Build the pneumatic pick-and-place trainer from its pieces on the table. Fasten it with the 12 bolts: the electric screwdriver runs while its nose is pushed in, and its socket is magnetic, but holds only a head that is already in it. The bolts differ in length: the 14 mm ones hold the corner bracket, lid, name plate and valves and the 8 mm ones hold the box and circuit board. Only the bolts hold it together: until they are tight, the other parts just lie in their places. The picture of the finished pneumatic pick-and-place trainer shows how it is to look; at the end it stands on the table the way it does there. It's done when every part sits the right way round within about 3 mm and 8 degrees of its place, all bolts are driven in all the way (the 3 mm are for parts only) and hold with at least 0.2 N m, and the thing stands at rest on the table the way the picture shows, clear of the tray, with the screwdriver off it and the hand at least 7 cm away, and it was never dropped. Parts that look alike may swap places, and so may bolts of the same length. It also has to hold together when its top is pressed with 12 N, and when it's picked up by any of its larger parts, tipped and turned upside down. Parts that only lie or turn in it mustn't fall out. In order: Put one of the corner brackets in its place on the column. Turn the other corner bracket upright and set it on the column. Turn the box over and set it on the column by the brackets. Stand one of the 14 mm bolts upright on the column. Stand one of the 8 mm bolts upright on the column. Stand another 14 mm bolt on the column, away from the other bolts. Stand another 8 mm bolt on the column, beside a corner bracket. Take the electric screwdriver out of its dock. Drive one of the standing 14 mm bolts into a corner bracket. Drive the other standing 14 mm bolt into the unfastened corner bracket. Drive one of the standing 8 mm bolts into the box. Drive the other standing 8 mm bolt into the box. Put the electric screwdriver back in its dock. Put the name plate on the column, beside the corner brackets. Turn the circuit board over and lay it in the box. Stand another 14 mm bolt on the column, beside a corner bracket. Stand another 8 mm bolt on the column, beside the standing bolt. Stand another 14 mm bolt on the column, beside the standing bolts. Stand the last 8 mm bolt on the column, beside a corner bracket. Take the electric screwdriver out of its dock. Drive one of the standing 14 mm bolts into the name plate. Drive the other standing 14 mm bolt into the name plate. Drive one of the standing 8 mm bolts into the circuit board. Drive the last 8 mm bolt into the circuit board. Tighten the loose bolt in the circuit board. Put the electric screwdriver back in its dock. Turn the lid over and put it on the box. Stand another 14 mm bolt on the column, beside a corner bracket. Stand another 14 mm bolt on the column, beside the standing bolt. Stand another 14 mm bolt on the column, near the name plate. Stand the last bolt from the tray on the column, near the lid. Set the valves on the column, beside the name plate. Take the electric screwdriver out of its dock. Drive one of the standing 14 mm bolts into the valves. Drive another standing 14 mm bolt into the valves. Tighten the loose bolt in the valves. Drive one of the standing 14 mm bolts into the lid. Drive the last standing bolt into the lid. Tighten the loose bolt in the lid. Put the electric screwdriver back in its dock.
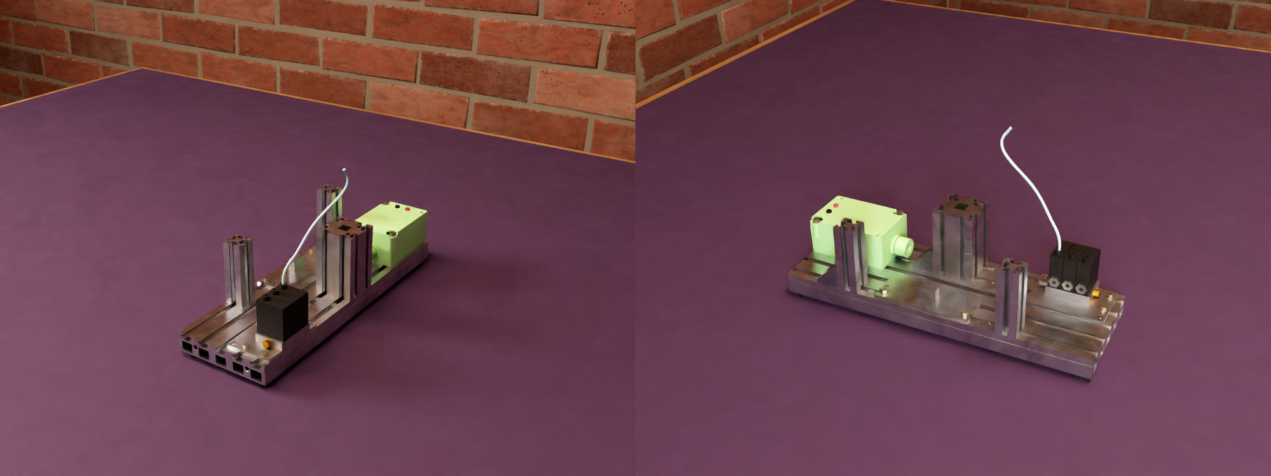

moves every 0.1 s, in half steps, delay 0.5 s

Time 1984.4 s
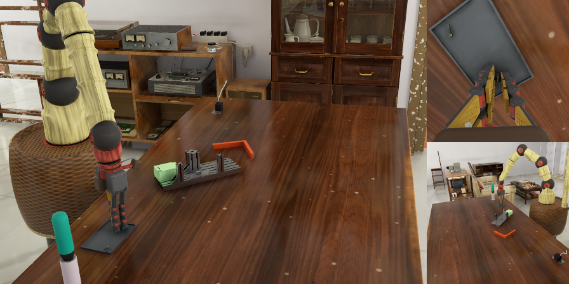C523 R423699570499600500436499577011e391547627

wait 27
R499496502500500500496
hold
hold
hold
hold
hold
hold
hold
hold
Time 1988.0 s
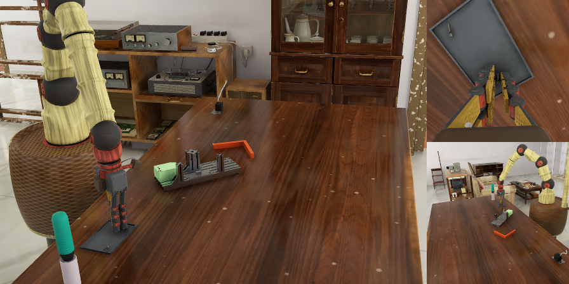C523 R423699570499600500436499577007e391547627

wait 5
R497496501498500499500
R497494498
R495494497
R498496496
R499498497
R500496500
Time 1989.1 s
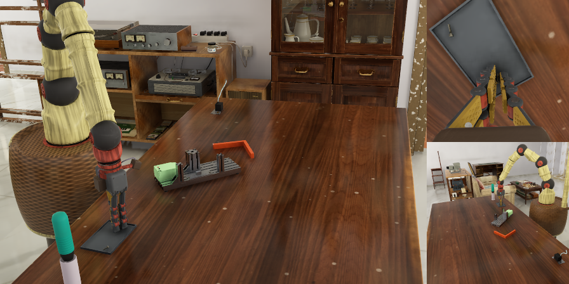C523 R423699570499600500436500577007e391547627

hold
hold
hold
hold
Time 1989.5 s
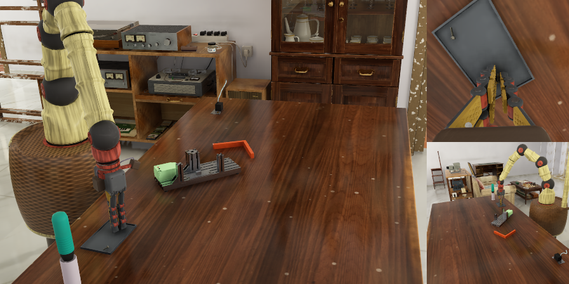C523 R422699568499600500436500577007e391547626

hold
R499496502500502500504
hold
hold
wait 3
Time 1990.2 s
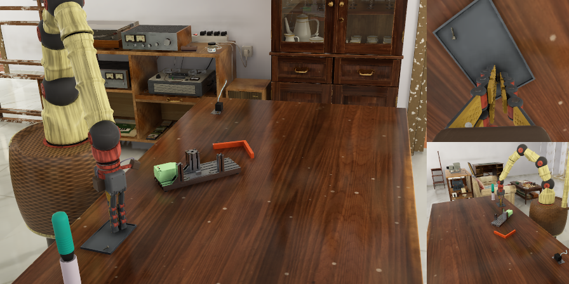C523 R422699568499600500436500577007e390547627

hold
hold
hold
hold
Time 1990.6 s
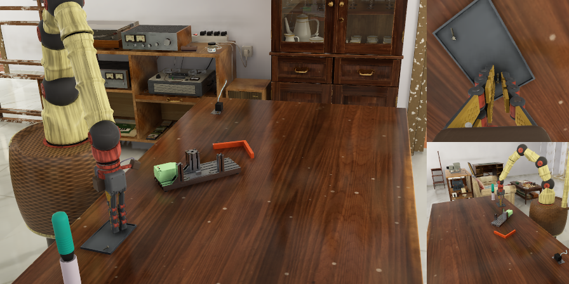C523 R422699568499600500437500578011e390547627

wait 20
R499494502
R499480504
R503466507
R510456514
R515460517500502500500
R510486514
R504516505500502500500
R499528502
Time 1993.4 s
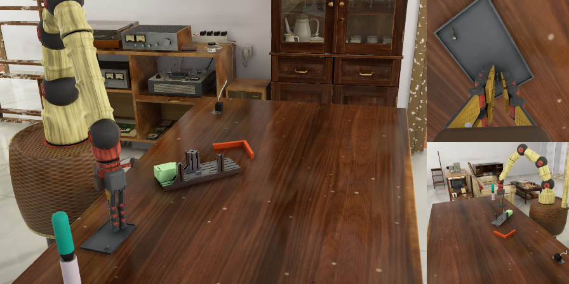C523 R423694569499600499437500578011e390545628

R500520500
R499508502
hold
hold
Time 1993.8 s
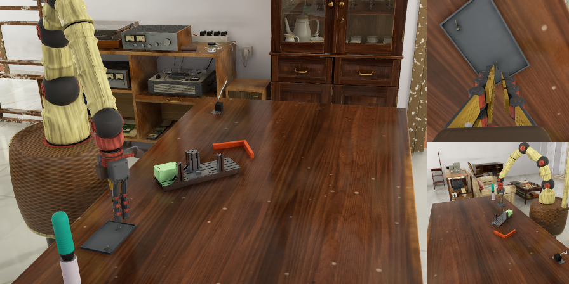C523 R425693571499600499438500578011e390544631

hold
hold
hold
hold
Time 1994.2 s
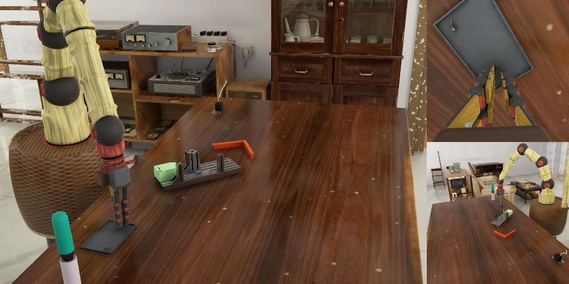C523 R425696571499600499438500578011e391545629

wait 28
R501500503
R501504503
R498506503
R498508503
R499506502
R499504502
R499502502
hold
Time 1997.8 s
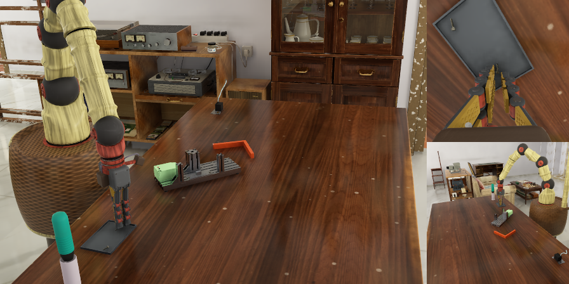C523 R425697571499600499438500578011e391546629

R499500502
R499502502
R499496502
hold
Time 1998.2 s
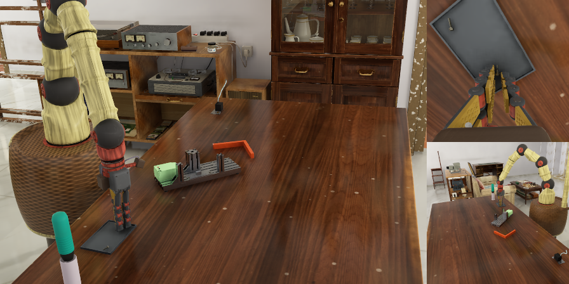C523 R425699571499600499438500578011e392547628

hold
hold
hold
hold
hold
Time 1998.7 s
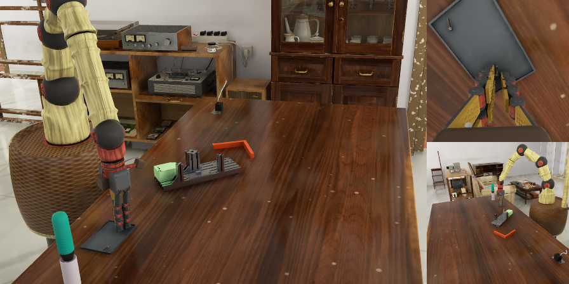C523 R425699571499600499438500578011e392547628

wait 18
R499498502500500500497
hold
hold
hold
hold
R498496503500500500497
hold
hold
hold
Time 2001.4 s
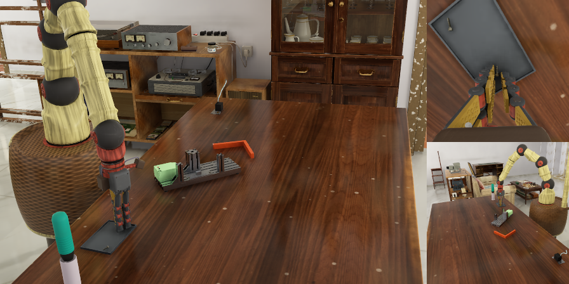C523 R425699571499600500438500578007e392547628

hold
hold
hold
hold
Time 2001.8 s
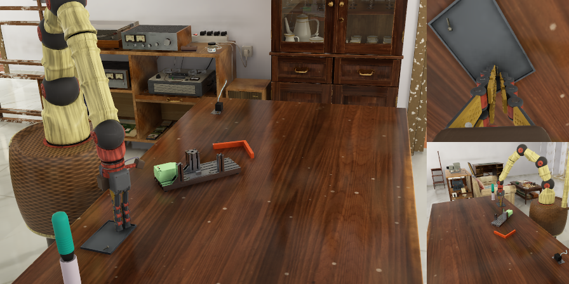C523 R425699571499600500438500578006e392547628

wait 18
R499494502
R500476500
R505456503
R524442518508498491500
R550440538518496481500
R571448552528496473500
R588456558535494465500
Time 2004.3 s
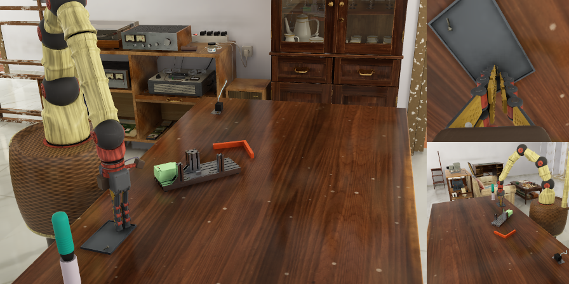C523 R425698571499600500438500578006e392546628

R596460561538494460500
R596462561539494459500
R592464563540494457500
R593466566540494457500
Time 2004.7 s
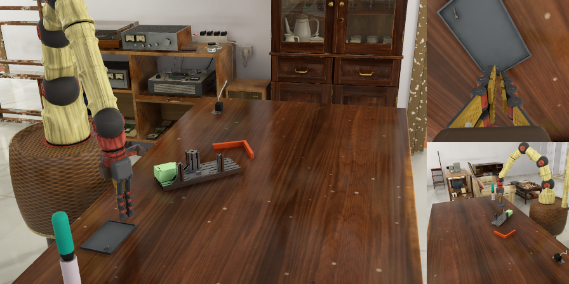C523 R434687577510599510437499577006e390542633

R593470566540494457500
R593476569539494459500
R592480571539494459500
R591478572539494459500
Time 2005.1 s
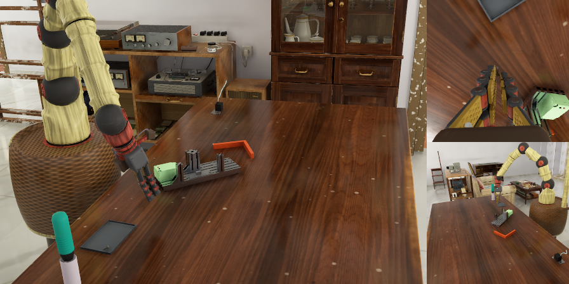C523 R453680589534587536432496574006e392545629

R588478573540494457500
R586480573539494459500
R583486574537496462500
R581492577534496467500
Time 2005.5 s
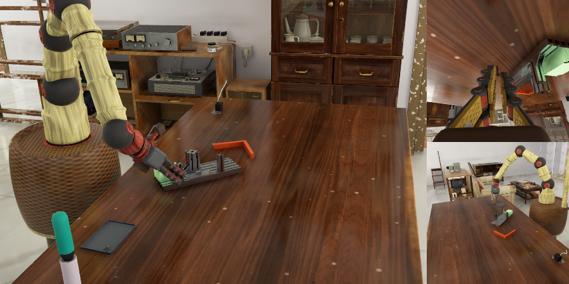C523 R471676601550566555429496570006e398554623

R569500577522498478500
R554506571
R528510552
R505512532
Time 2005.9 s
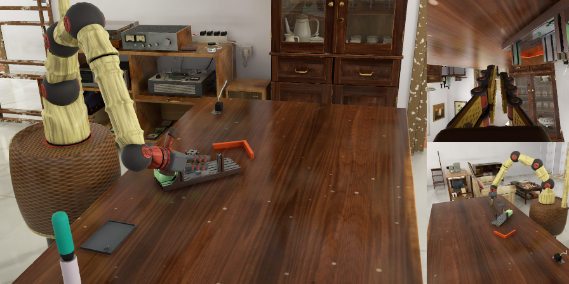C523 R489672615561534572424498565006e410567618

R496510514
hold
R499498502
hold
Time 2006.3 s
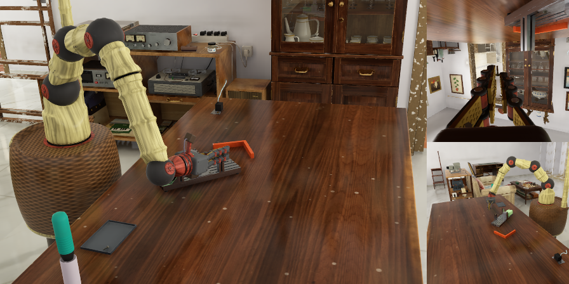C523 R503673630563517576423499564006e419573621

hold
hold
hold
hold
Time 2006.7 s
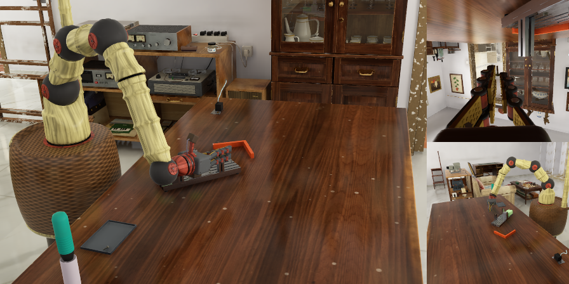C523 R503675632563517576423499564006e420574621

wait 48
R497496505
R488496521
R480498537
R475500548
R477502549
R482508538502500501500
R488512526
R492508512
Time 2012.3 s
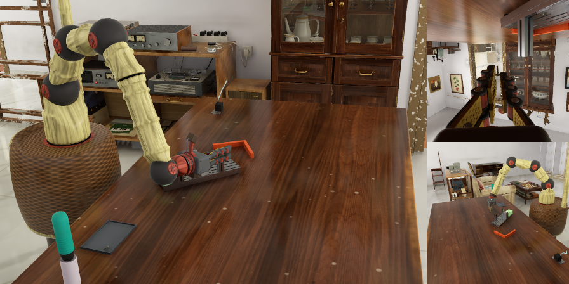C523 R501674634563517576423499564006e419572622

hold
hold
hold
hold
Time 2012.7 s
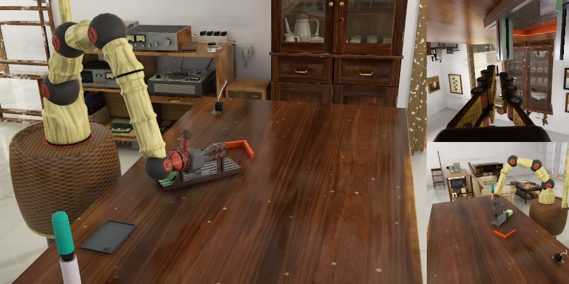C523 R497676643563517575424498565006e419571625

hold
hold
hold
hold
hold
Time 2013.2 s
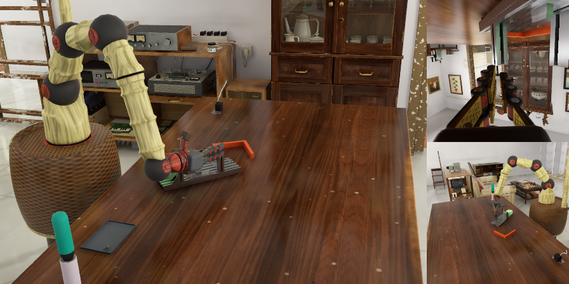C523 R497677644563517576423498564006e419572625

hold
R499498502
R499500502
R500500500
R500502500
hold
R499502502
R499502502
R499506502
R499506502
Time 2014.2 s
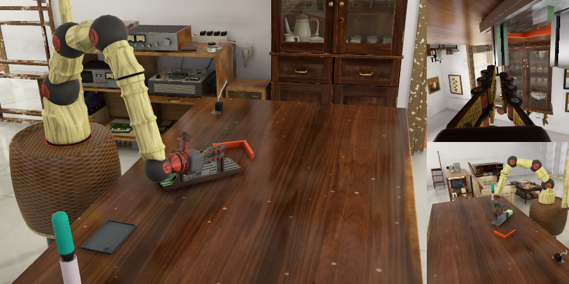C523 R497678643563517576423498564006e419572624

R498508503
R498504503
R499502502
R499502502
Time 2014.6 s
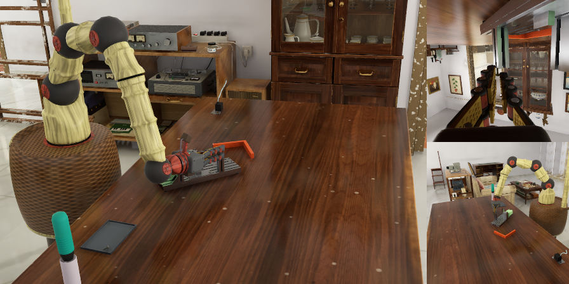C523 R497679643563517576423498564006e420573624

R499496502
hold
hold
hold
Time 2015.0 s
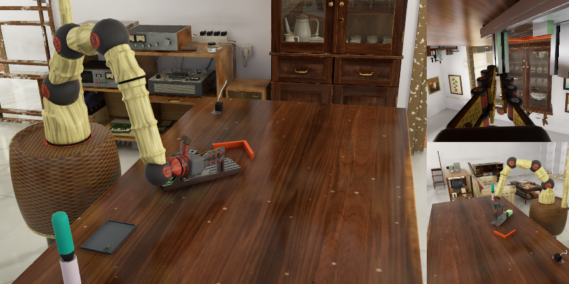C523 R497680643563516576423498564006e420575623

hold
hold
hold
hold
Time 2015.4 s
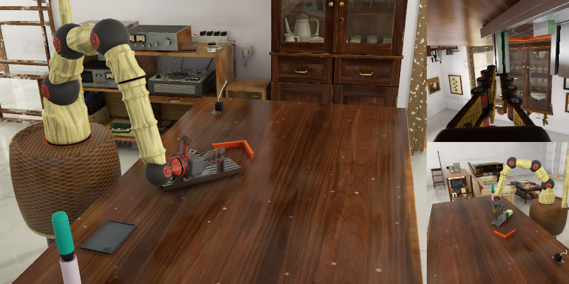C523 R497680643563517576423498564006e420574623

hold
hold
R498498503
hold
hold
R498496503
R496496502
R494496501
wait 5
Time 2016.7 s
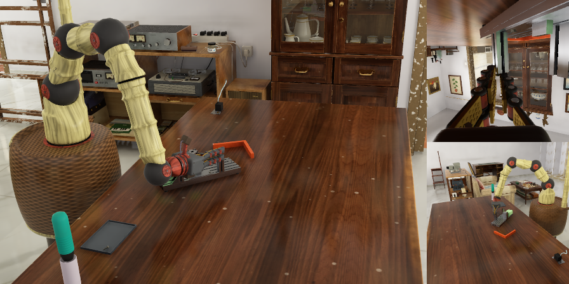C523 R496680643563517576423498564006e420574623

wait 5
R499496502500500500506
hold
hold
hold
hold
R498498503
hold
hold
R499496502
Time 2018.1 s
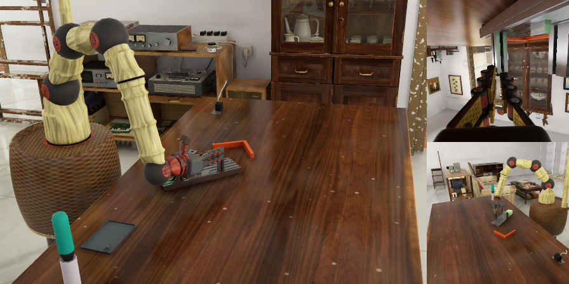C523 R496680643563517576423498564011e420574623

hold
hold
hold
hold
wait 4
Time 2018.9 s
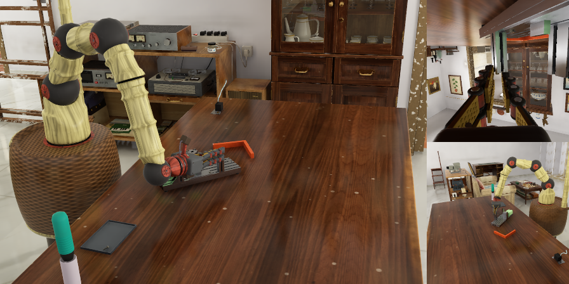C523 R496680643563517576423498564012e420574623

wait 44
R498492499
R494482494
R483474479496500502500
R463470454488502507500
R444472432480502513500
R433478420473504518500
R433488417469504525500
R435496414466504526500
R436502412465502527500
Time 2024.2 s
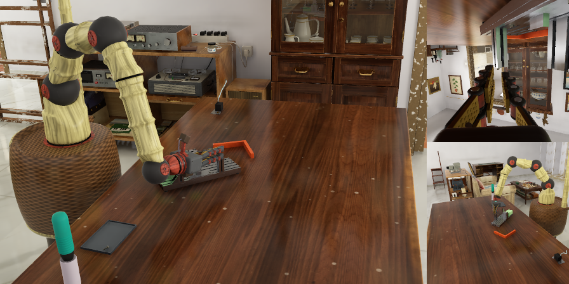C523 R494677640563519575424498565012e415569623

R433506413465504527500
R432504414463504526503
R428506416463504526500
R428506416464504529500
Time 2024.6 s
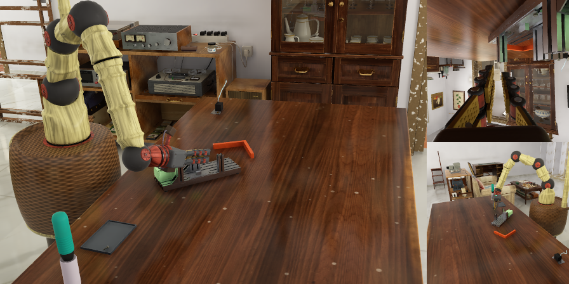C523 R479674621561544566426501567012e402557624

R428506416464504529500
R428506416464504529496
R429508415463504526500
R431510416463504526500
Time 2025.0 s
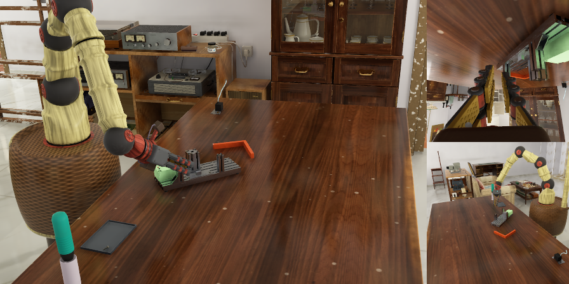C523 R467675605554565553428504569012e393548627

R431514416464504529505
R431516416464504529500
R430520418462506528500
R430524418463506526500
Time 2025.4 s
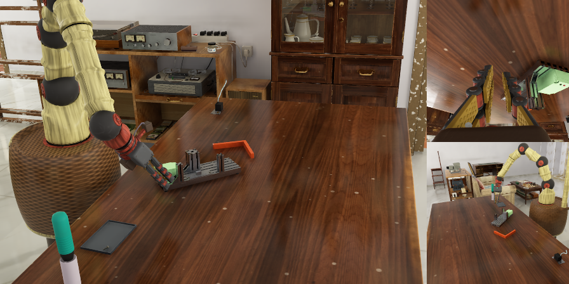C523 R452677587541585533429507570015e387543630

R430526418467504524500
R435530421475502520500
R443534431485502512500
R455536449
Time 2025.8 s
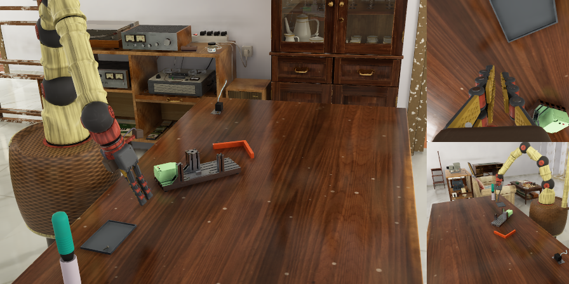C523 R436681568523597507430512570010e385541631

R474534473
R490530493
R501522503
R502516504
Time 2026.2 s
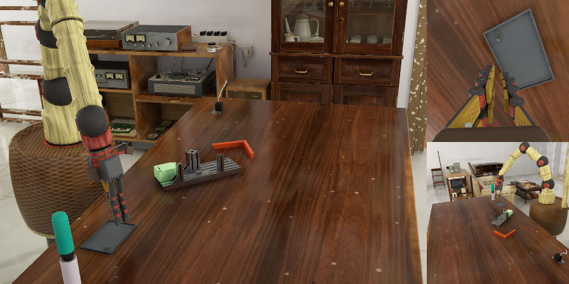C523 R423687552511599490430514569010e384545626

hold
R499500502
hold
hold
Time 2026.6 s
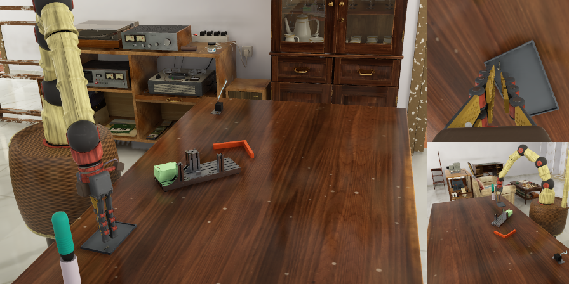C523 R420693548510599490430514570010e385549622

hold
hold
hold
hold
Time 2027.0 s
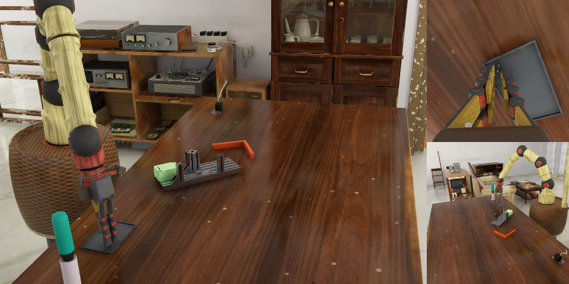C523 R420695548510599489430514569010e385549621

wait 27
R498502499510500499500
R499508494523502501500
R499508494522502500500
R499502497
hold
hold
hold
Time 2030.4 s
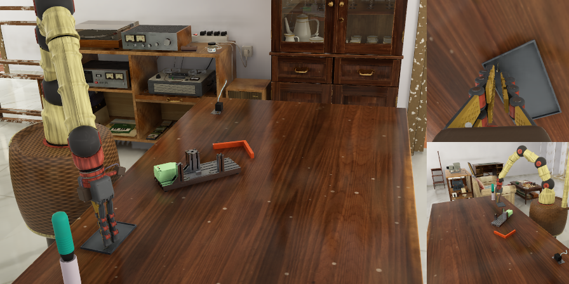C523 R421697547509600499430507571010e385552617

hold
hold
hold
hold
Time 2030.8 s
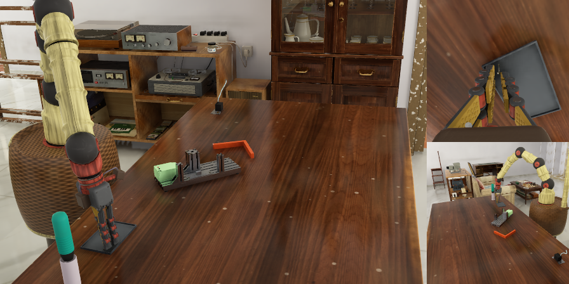C523 R421697547510599501430506571010e385553616

hold
hold
hold
hold
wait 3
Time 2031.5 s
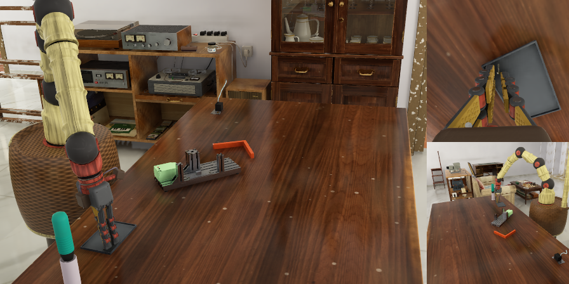C523 R421697547510599501430506571010e385554615

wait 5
R498500503
R498504503
R498506503
R499504504
R499496502
R499494502
hold
hold
hold
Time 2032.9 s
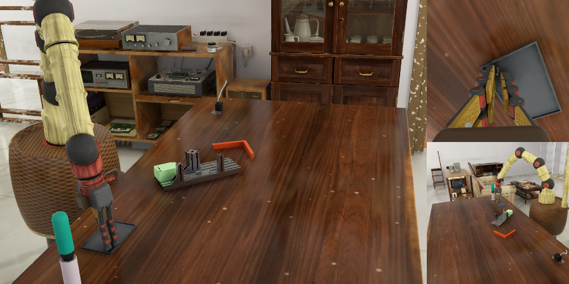C523 R420698547510599501430506571010e386554615

hold
hold
hold
hold
hold
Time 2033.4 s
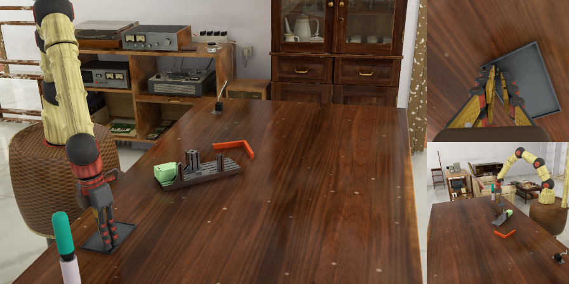C523 R420698547510599501430506571010e386554615

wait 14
R498492503
R498486503
hold
hold
hold
hold
hold
hold
hold
